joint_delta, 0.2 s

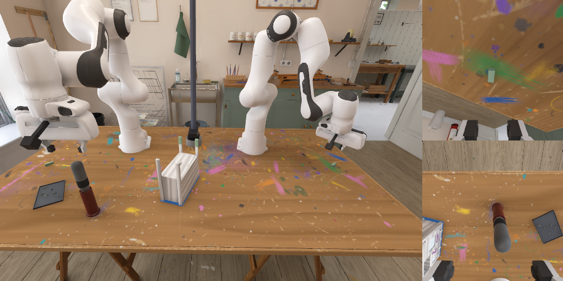R joints 4 2 0 121 0 57 5, 607 -315 303, 0 0 -100, 0 -100 0, 80. L joints -43 0 -19 155 -45 25 -71, 249 728 134, -21 25 -95, -77 -64 0, 30. Camera 1107 109 591, -89 0 -45, -1 100 1

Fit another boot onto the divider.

R500500500499500501500500 L488589481466439446555500
